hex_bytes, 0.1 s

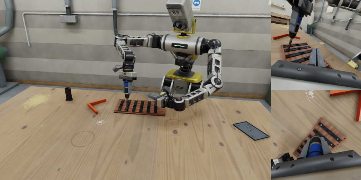R -46 497 1107, -3 97 -24, -70 15 70, 32. L 98 533 1115, -70 9 71, 71 0 70, 2. Base. Camera 623, 0 40 91, 100 -1 0

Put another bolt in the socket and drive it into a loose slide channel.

7B88367F48838987FFCDD800800800800800800FF8800800800
